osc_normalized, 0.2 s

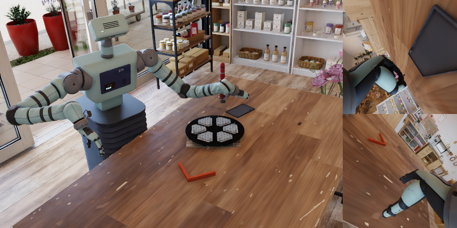R 454 -319 149, 1 0 -100, 98 17 1, 81, tips 13 -11 103, 18 87 105, 3 89 105. L 464 632 73, -51 66 -56, -83 -54 13, 0, tips 15 -34 90, 16 -45 91, 6 -36 57. Base. Camera 1703 -800 1007, -71 52 -48, 62 78 -7

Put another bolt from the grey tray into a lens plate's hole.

[0.000, 0.000, 0.000, 0.000, 0.000, 0.000, -1.00, 0.000, 0.000, 0.000, 0.000, 0.000, 0.000, 0.000, 0.000, 0.000, -0.002, -0.004, 0.012, 0.033, 0.044, -0.099, 1.00, 0.000, 0.000, 0.000, 0.000, 0.000, 0.000, 0.000, 0.000, 0.000, 0.000, 0.000, 0.000]
